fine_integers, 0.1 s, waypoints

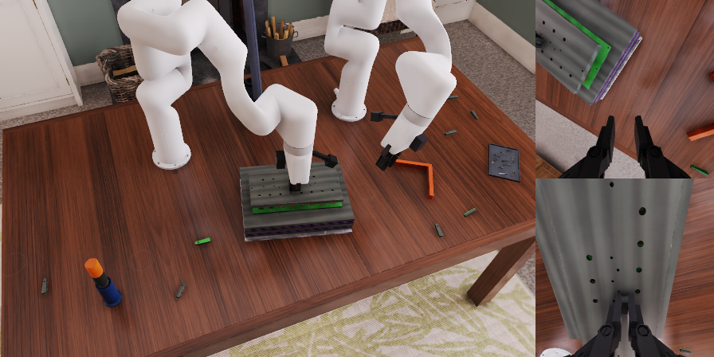R 411 -39 899, 0 0 -100, 97 -26 0, 7. L 459 216 948, 0 -31 -95, -34 89 -29, 26. Camera 1114 -387 1861, -60 23 -77, 35 94 1
41132,-3885,89945,24933,19069,-30,738,45896,21576,94809,5294,-30018,4816,2590

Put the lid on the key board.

41067,-3676,87936,24882,19181,-14,3,45970,21550,94901,5292,-30017,4821,2590
